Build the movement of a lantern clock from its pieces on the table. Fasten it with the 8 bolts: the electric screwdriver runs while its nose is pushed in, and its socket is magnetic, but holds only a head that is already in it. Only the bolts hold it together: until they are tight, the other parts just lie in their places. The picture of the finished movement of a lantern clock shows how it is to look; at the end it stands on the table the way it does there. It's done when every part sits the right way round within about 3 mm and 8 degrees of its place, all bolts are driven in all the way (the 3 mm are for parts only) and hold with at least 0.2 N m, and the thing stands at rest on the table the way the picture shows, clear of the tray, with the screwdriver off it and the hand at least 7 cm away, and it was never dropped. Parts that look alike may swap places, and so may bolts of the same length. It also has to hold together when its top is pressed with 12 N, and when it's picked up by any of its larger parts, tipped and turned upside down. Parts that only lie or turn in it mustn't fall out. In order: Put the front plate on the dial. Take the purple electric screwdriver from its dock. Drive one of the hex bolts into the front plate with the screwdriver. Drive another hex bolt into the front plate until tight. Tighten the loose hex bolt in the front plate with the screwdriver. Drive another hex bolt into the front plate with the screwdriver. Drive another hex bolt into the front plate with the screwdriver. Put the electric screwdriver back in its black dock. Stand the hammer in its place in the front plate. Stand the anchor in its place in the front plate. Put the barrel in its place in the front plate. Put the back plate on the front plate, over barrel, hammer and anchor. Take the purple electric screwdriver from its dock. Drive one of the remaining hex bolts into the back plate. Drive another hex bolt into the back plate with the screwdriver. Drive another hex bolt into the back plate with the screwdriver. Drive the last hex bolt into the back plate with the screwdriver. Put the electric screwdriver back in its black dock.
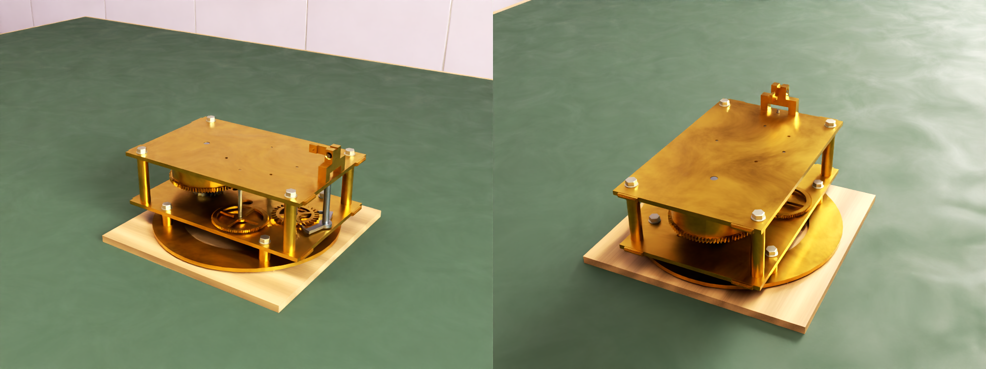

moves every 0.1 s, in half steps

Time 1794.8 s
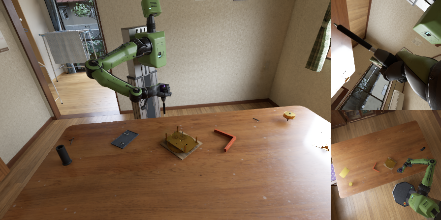C530 R511606481599504487513503599000t535565601i520537568m506536568r491533562e401568489

R510494506499498504500 B566502540
R508494508 B569503541
R504496507 B571503542
R503498505500498500500m499507490 B571503542
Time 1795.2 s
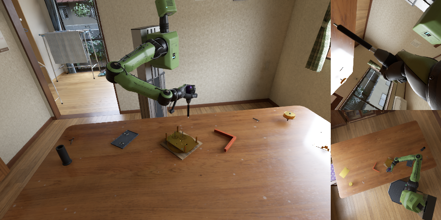C530 R549605471600505500499504600000t535565601i520537568m506536568r491533562e439566464

B570503540
B567503539
R500498500 B562502536
R498500499500502502500 B556502532
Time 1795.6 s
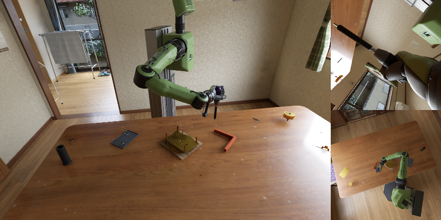C530 R586605464599505513487504599000t535565601i520537568m505536568r491533562e477567444

R495502495 B548501528
R494504493500502500500m500507490 B541501524
R494504493500504500500 B532501518
R494504493 B522501513
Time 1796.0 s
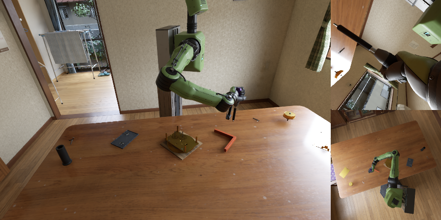C530 R609606461598504518481503598000t535565601i520537568m505536568r491533562e502568435

R493506489500502500500 B512500506
R493508487502502500500 B504500499
R492508484502504500500 B500500488
R490512478502504500500 B499500474
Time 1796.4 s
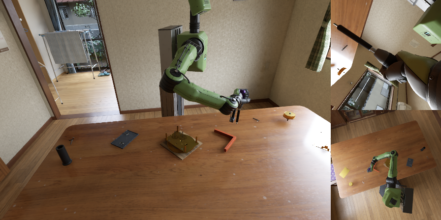C530 R611608456599503516484503599000t535565601i520537568m505536568r491533562e503570435

R488518470502504500500i502508487 B499500459
R483520465502506500500t499503499 B500500447
R479520466501506498500 B500500437
R480520470 B500500429
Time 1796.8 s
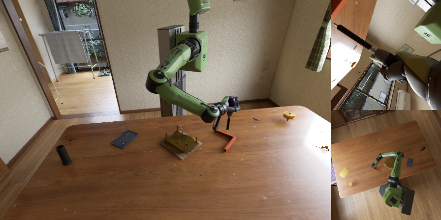C530 R591612440600502498502501600000t535565602i520537568m505536568r491533562e484572442

R482516478500504500500 B500500425
R486510485 B500500424
R492506492500502500500 B500500425
R500502500 B500500430
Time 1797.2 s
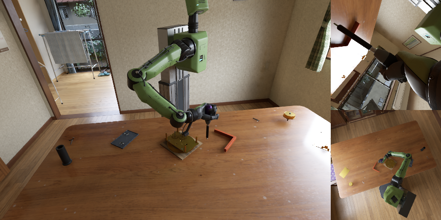C530 R559615428597501474526501597000t535565602i520537568m505536568r491533562e459574457

R509496504t499504497i501508487 B500500438
R517488510500498502500 B500500448
R525486516501496504500m501507490 B500500459
R530480519501496506500 B500500473
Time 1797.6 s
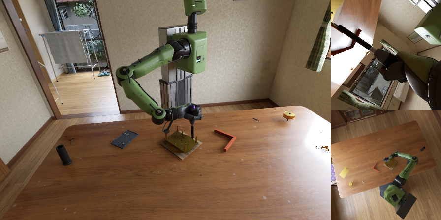C530 R541613427592501461539501592000t535565602i520537568m505536568r491533562e444574470

R536478520501496506500 B500500488
R536478520501496506500m500507490
R530480519499496504500
R518488514499496502500
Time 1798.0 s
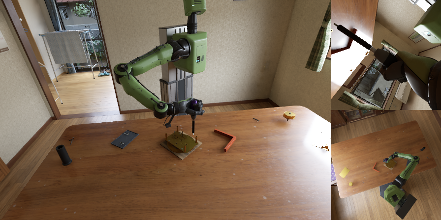C530 R545609431592503461539502592000t535565602i520537568m506536568r491533562e443570470

R508492508
hold
R500500500
hold
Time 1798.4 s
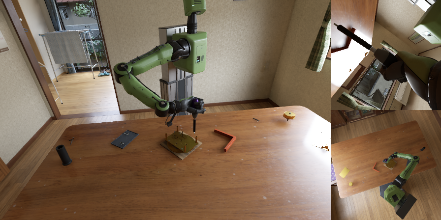C530 R546608432593503462538503593000t535565602i520537568m506536568r491533562e443569469

hold
hold
Rt498504498m499507490
hold
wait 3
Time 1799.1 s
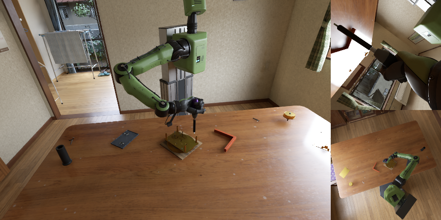C530 R546608432593503462538503593000t535565602i520537568m505536568r491533562e443570469

hold
hold
hold
hold
Rm500507490
hold
hold
Rt499504497i501508488
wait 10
Rm501507491
hold
hold
hold
Rm500507491
Rt498504498
hold
Ri501508487
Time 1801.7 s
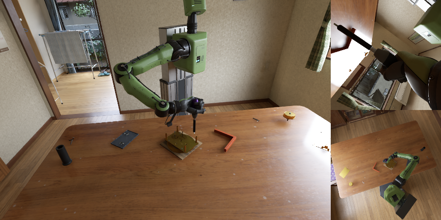C530 R546608432593503462538503593000t535565602i520537569m506536568r491533562e443570469

Rm499507491
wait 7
Rt499504498
Rm500507490
hold
hold
hold
hold
hold
hold
Rt499504497
hold
hold
Rm501507490
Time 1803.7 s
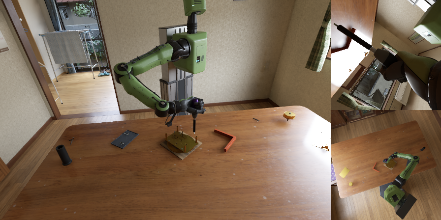C530 R546608432593503462538503593000t535565602i520537568m506536568r491533562e443570469

hold
hold
hold
hold
hold
Rm500507491
hold
hold
Rm499507490
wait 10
Rm500507491
hold
Rt498503498
hold
hold
hold
hold
hold
hold
hold
Rm501507490
hold
hold
hold
hold
hold
Rm500507490
Rt499504498
hold
hold
Rm499507490
hold
hold
hold
hold
Ri502508487
hold
hold
Rt499504497
hold
Rm500507491
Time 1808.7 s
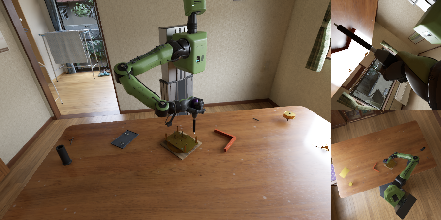C530 R546608432593503462538503593000t535565602i520537568m505536568r491533562e443570469

hold
hold
hold
hold
hold
Ri501508488
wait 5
Rt498503498
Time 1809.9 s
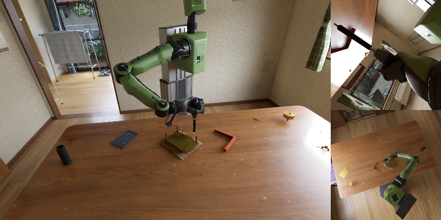C530 R546608432593503462538503593000t535565601i520537569m505536568r491533562e443570469

hold
hold
Rm501507490
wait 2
R498500500
R496506501
R494512501502502501500m500507490
R494520500502506501500i501508487
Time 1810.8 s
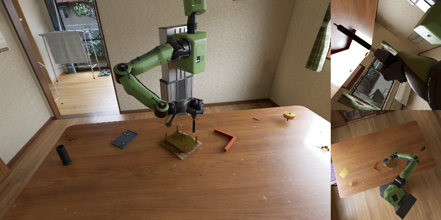C530 R545610432592503462538502592000t535565601i520537569m506536568r491533562e443570470

R495530495500514502500
R496538493500520502500m499507490
R496538493500522502500t499503499
R497530495500518502500
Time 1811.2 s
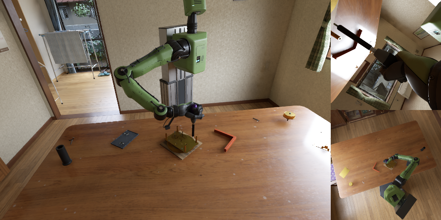C530 R543617430587504451549502587000t535565602i520537568m505536568r491533562e442576474

R499518496500512502500
R501510498
R502504500
hold
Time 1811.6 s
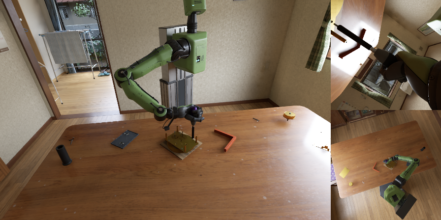C530 R543620429584504446554502584000t535565602i520537569m505536568r491533562e441578476

hold
Rt499504497
hold
hold
Rm500507491
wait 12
Rt498504498m501507490
hold
hold
hold
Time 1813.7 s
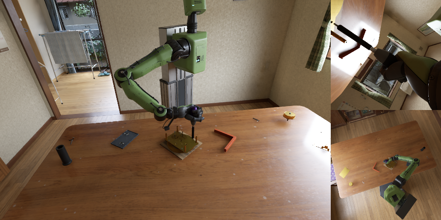C530 R543619429584504446554502584000t535565602i520537568m506536568r491533562e441578476

hold
hold
Rm500507491
hold
hold
Rm499507490
hold
hold
Rt499504497
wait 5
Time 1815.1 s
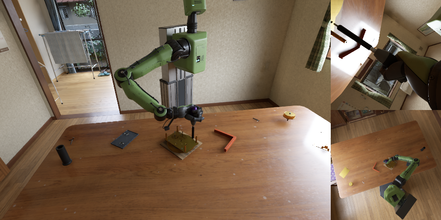C530 R543619429584504446554502584000t535565602i520537568m505536568r491533562e441578476

hold
hold
hold
Rm500507491
hold
Rt499504498
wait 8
Rm501507490
hold
hold
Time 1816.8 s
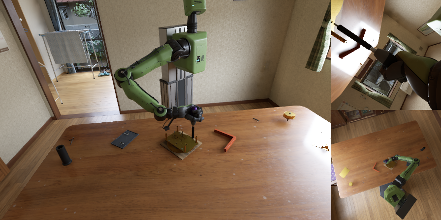C530 R543619429584504446554502584000t535565602i520537568m506536568r491533562e441578476

hold
Rr498510492
Rm500507490
hold
Rr499510492
hold
Rm499507491
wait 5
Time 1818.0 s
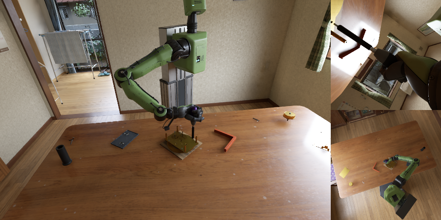C530 R543619429584504446554502584000t535565602i520537569m505536568r490533562e441578476

hold
Rt498504498
R502502500
R502508500m500507490r500510492
R500512500
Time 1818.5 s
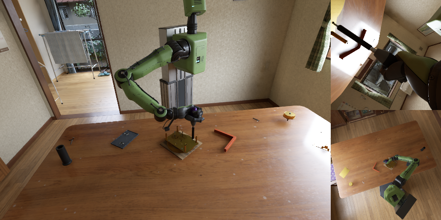C530 R543621429584504446554502584000t535565602i520537569m505536568r491533562e441579476

R500514500
R500512500
R500496500r499510492e500498500
Rt499504497
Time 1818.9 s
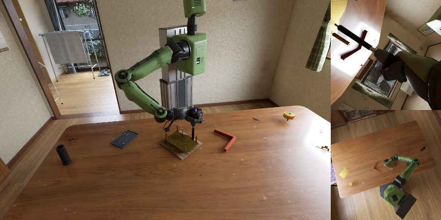C530 R543621429584504446554502584000t535565602i520537569m505536568r491533562e441581476

hold
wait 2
Rm501507490
hold
hold
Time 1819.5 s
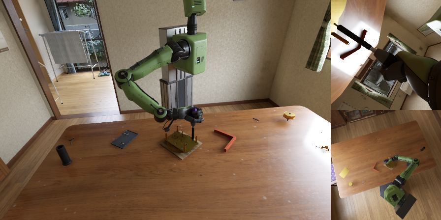C530 R543621429584504446554502584000t535565602i520537568m506536568r491533562e441580476

hold
hold
hold
Rm500507490
hold
hold
Rm499507491
Rr498510492
hold
hold
hold
Rr499510492
hold
hold
hold
hold
Rm500507490
hold
Rr500510492
hold
hold
Ri501508488
hold
hold
Rr499510492
hold
Rt498503498
hold
Rm501507490
hold
hold
hold
hold
Rm500507490
Rr498510492
hold
Rt499503498
Rm499507490
Ri502508487
hold
Rr499510492
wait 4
Rm500507490r500510492
hold
hold
hold
Ri501508487
hold
hold
Rt499504498
hold
Rr499510491
hold
hold
Rr498510492
Rm501507491
hold
hold
R502500500r499510492
R502502500500502502500
R502502500
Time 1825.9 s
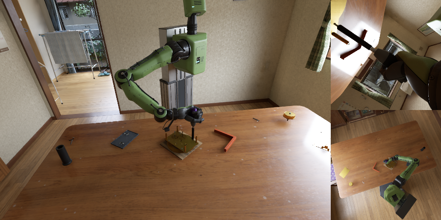C530 R543621429584504446554503584000t535565602i520537568m506536568r490533562e441580476

R500504500500502502500m500507490
R500504500
R500504502500502500500
Rm499507491
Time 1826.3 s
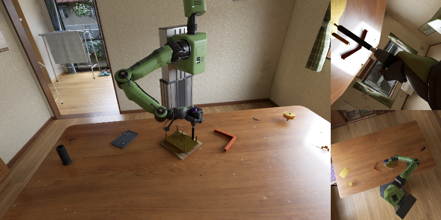C530 R543622429583505445555503584000t535565602i520537569m506536568r490533562e441580476

R500502502
hold
Rt499504497
R500498500
Ri501508488
Rr500510492
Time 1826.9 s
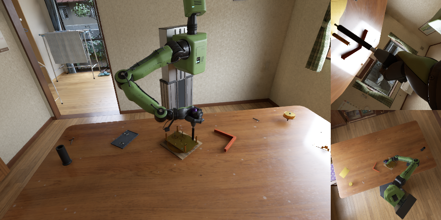C530 R543622430583504445555503583000t535565602i520537569m505536568r491533562e441581477

hold
hold
Rt498504498m500507490
hold
Rr499510492
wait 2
R500502500
R500504500i501508487
R502506500
R502504500
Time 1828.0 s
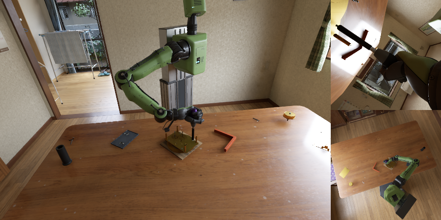C530 R543623429583504445555503583000t535565602i520537569m505536568r491533562e441582477

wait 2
Rm501507490
hold
Rr498510492
Rt499503497
hold
Rm500507490
Rt499503498r499510492
hold
Rt499503499
Rm499507490
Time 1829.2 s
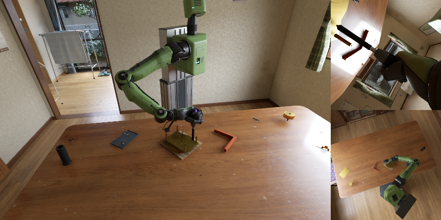C530 R543623429583504445555503583000t535565602i520537569m505536568r490533562e441582477

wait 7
Rr500510492
Rm500507490
hold
hold
hold
Rr499510492
hold
hold
Rm501507491
hold
hold
hold
hold
Rm500507490
hold
hold
Rm499507490r498510492
hold
hold
hold
Rr499510492
hold
Rt499504498
hold
hold
hold
Rm500507490
Rr500510492
hold
Ri502508487
hold
hold
hold
hold
Rr499510492
Rm500507490
Rt498504497
hold
hold
Rt498504498i501508487
Rr498510492
hold
hold
hold
hold
hold
Rr499510492
hold
hold
hold
hold
hold
hold
Rr500510492
hold
hold
hold
hold
hold
Rr499510492
hold
Rt499504497
hold
hold
hold
hold
Rr498510492
Rt499504498
hold
Ri501508487
hold
hold
hold
Rr499510492
hold
R500500500
R500502500
R500502500500502502500
R502502500r500510492
R501504498500502502500
R500504498500504500500m500507491
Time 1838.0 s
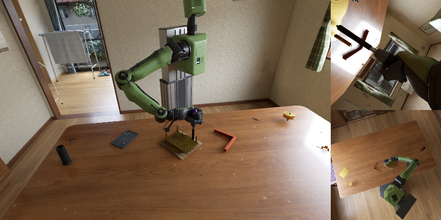C530 R543623429583505444556503583000t535565602i520537569m505536568r491533562e441582477

R500504498
R500504498
R500504498500502500500
R500506498
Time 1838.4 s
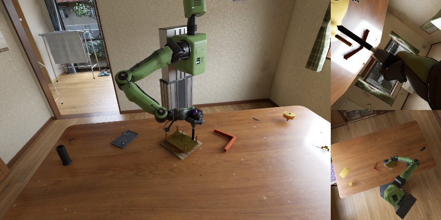C530 R543624429582505442558503582000t535565602i520537569m505536568r491533562e441582477

hold
R498504500500502498500t498503498
R498504500r499510492
hold
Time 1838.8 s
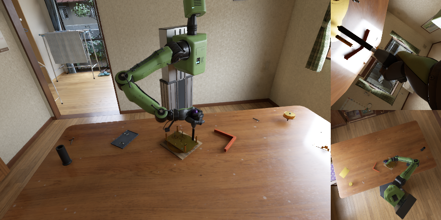C530 R543624429581506442558503581000t535565602i520537569m505536568r491534562e441583477

hold
R498506499500502498500
hold
Rt499504498
